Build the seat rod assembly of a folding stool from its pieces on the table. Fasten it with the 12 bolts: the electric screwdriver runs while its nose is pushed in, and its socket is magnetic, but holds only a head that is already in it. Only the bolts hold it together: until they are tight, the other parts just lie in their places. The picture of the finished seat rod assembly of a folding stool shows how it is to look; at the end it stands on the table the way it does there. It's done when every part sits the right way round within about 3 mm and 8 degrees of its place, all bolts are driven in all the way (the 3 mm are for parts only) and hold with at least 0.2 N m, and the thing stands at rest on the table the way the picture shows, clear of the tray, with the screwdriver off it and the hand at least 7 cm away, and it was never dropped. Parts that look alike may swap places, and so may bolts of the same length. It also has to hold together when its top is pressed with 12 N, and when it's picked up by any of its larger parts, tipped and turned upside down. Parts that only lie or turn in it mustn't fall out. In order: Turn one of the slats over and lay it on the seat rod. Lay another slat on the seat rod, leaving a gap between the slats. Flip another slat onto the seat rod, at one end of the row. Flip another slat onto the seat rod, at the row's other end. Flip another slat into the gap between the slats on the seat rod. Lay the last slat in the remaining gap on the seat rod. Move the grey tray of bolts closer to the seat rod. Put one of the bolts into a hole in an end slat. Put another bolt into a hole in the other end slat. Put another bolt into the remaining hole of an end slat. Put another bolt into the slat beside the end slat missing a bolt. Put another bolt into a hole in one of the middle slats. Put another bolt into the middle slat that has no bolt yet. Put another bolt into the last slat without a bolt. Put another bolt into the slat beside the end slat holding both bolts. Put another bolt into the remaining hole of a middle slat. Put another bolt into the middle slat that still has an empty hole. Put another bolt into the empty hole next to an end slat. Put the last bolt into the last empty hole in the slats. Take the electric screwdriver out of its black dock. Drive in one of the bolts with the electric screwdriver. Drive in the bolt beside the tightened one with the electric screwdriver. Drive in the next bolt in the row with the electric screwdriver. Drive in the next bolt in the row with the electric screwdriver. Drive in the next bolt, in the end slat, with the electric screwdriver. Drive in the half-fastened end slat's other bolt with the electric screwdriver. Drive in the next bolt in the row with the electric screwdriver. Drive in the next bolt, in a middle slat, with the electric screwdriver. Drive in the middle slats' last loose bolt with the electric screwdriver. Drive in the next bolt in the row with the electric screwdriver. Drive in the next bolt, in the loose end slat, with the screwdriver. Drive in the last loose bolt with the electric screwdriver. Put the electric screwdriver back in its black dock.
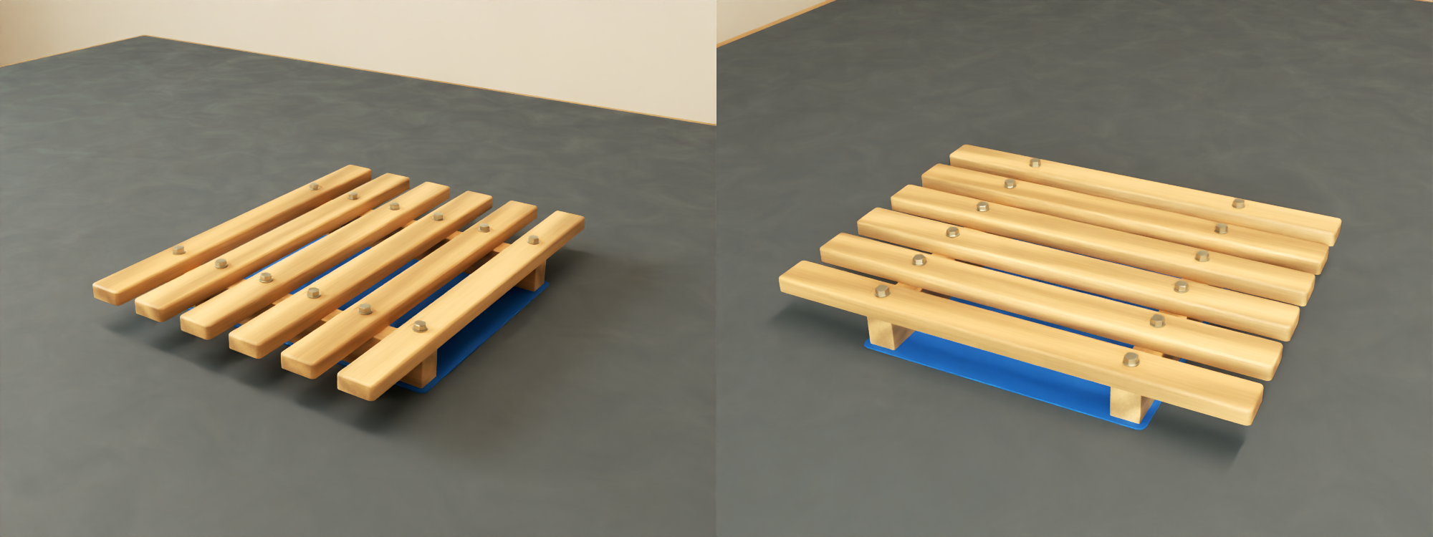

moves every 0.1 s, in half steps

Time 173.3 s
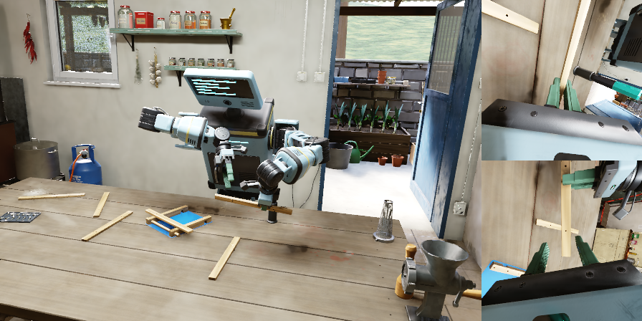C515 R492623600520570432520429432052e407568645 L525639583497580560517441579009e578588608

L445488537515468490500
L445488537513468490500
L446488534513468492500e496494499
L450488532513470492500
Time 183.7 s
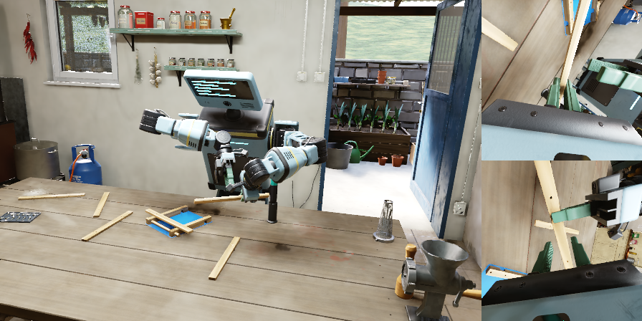C515 R494627597519570431519429433036e408570644 L506635595481571568480429568009e575588607

R508532471
R508532473
R509526476
R505520481498502500500
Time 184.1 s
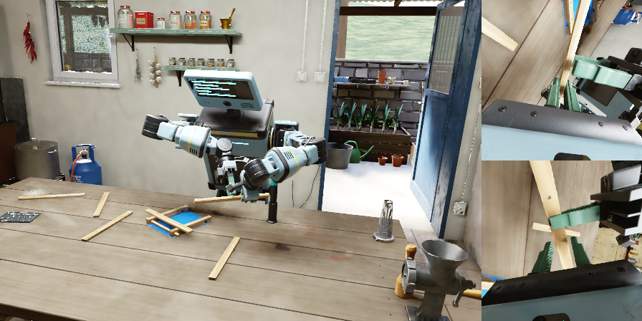C515 R495633591519570431519428433036e411575642 L506635595481571568480429568009e575588607

R504514487
R503508493500500500500
hold
hold
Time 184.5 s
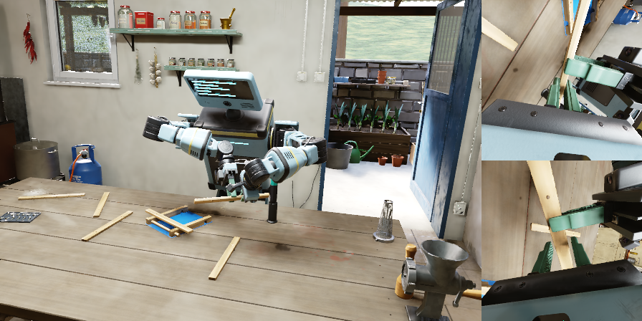C515 R496635590518570431519428433036e412577641 L506635595481571568480429568009e575588607

R500500500500500500464
hold
hold
hold
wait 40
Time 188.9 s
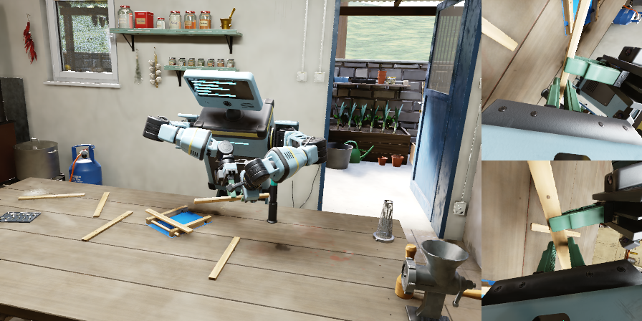C515 R496635590518570431519428433024e412577641 L506635595481571568480429568009e575588607

L500500500500500500521
hold
hold
hold
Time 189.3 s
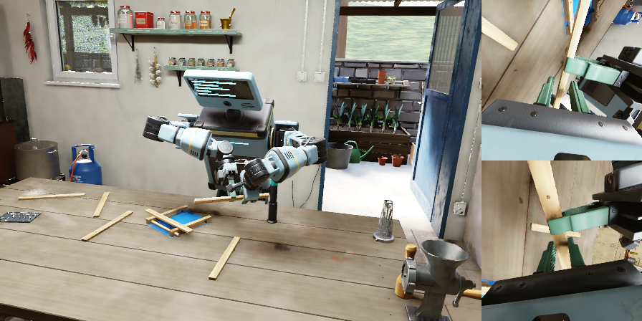C515 R496635590518570431519428433024e412577641 L506635595481571568480429568030e575588607

hold
L500498498
L501494496
L504488489
L506484483
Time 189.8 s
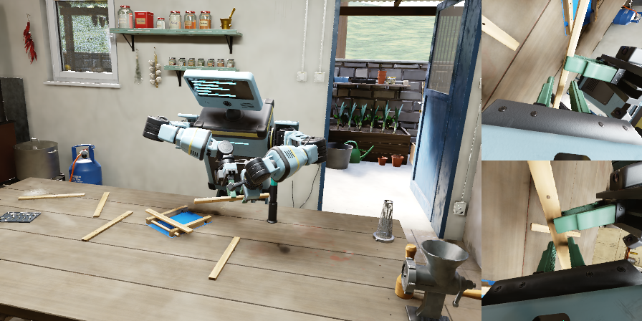C515 R496635590518570431519428433024e412577641 L506633593481571568480429568030e575588607

L509480480
L515476478496502501500
L521478479492506499500
L530482483490508499500
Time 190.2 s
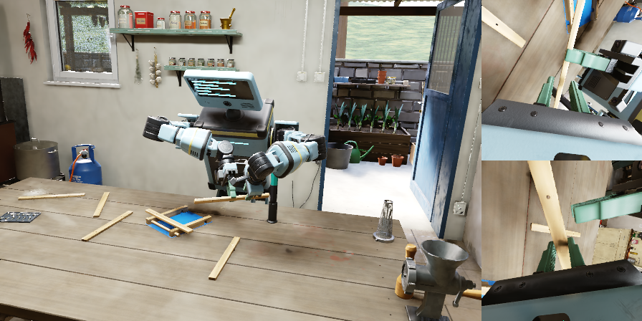C515 R496635590518570431519428433024e412577641 L510629589483573566482432571030e574585607

L539488490484510500500
L548494497480512499500
L553500502476516500500
L557504506472518500500
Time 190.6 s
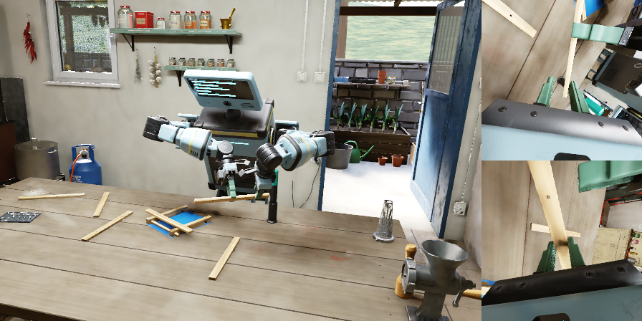C515 R496635590518570431519428433024e412577641 L521628588489583554490445583030e583582610

L560506507471518498500e563480527
L560508507471518498500
R500498500 L560510507472518500500
R498494500 L560514507472518500500
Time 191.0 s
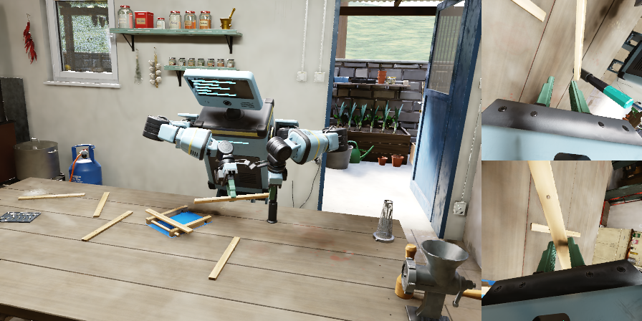C515 R496635590518570431519428433024e412576641 L535630590495594535503465594030e597579616

R500484500 L557512506471518498500
R500478500 L556512508471518498500
R496476503502502500500 L553514506474518500500
R491474507504504499500 L551514504476516500500
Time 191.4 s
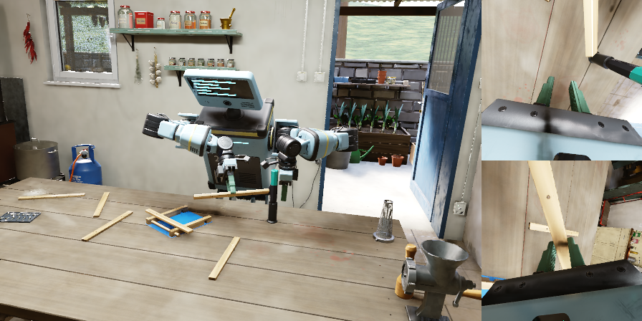C515 R495630591518570431518429432024e412574642 L547633591499599515516486598030e610580625

R482478515506508499500 L543512504478514499500
R475488520510514497500 L535510505482512499500
R466502527516518496500 L525510504486508500500
R456512533519522495500 L516508502490506499500
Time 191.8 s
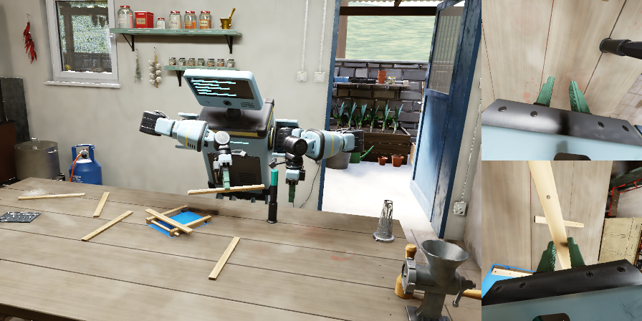C515 R489628596512576436508435424024e408572644 L554635592500600501524499597030e619583632

R453522537521526495500 L510504501
R452528542523528494500
R452530544525528494500e473506510
R452530542523528494500
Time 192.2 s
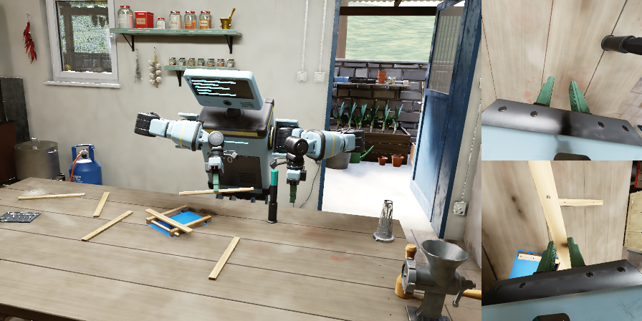C515 R478634605504586449488450414024e402573646 L555635592500600500524500597030e620583633

R452532544523528494500
R452534546523528494500
R450534546523528494500
R450534544525528494500
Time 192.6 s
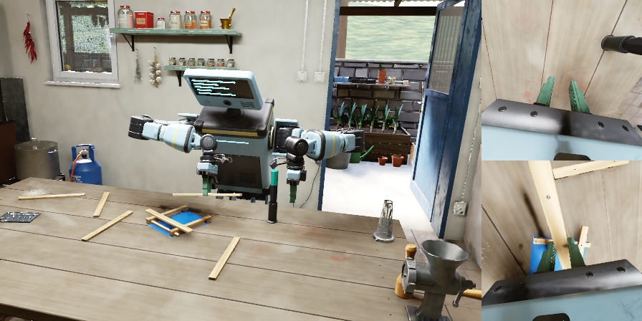C515 R467642615499594465467467412024e394578649 L555635592500600500524500597030e620583633

R452536544525528494500e466516519
R456536543523528494500 Le500494502
R458534541523528494500
R458534541523526494500
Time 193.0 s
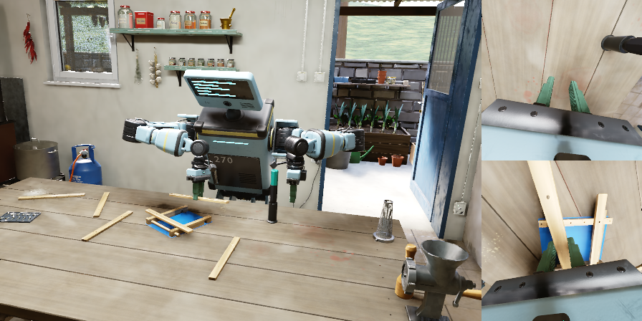C515 R457650624498599483447485417024e386582653 L555635592500600500524500597030e620582633

R459538538521524495500
R465536534519522495500
R474534526516518498500
R481532521512514498500
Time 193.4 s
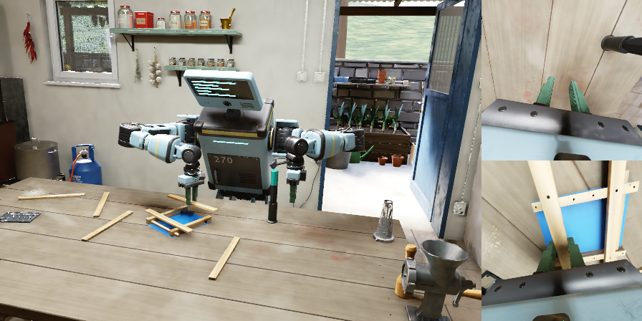C515 R450658631499600497434497425024e379588658 L555635592500600500524500597030e620582633

R488530514508510499500
R495524505
R498518500
R500512500
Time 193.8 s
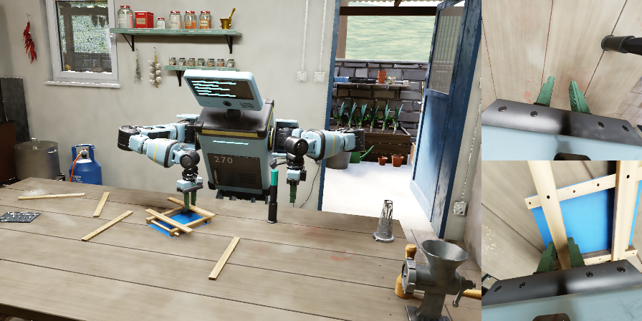C515 R449663633500600499432499427024e378591659 L555635592500600500524500597030e620582633

R500506500
hold
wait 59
R500502500
R500506500
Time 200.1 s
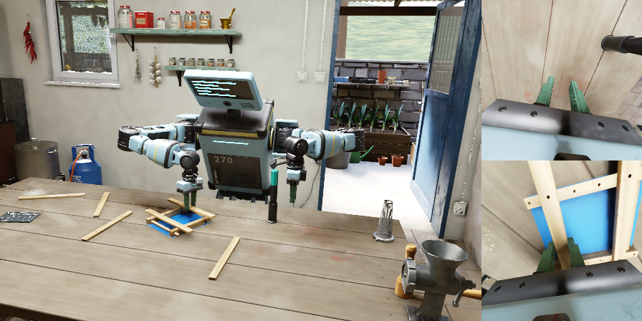C515 R449663633500600499432499427024e378592659 L555635592500600500524500597030e620582633

R500512500502500500500
R502520500
R502522500
R500520500e503504495
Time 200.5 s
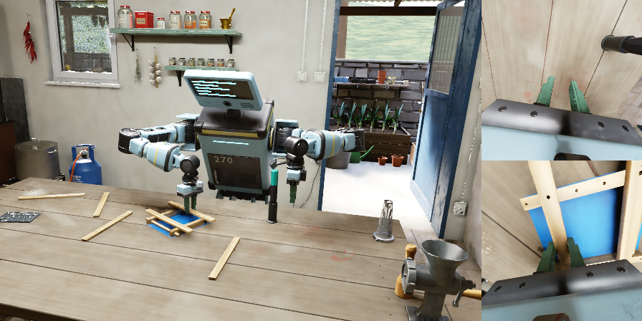C515 R449668633500600500432500427024e379594658 L555635592500600500524500597030e620582633

R500514500 Le502500502
R500510500
R500510500
R500510500
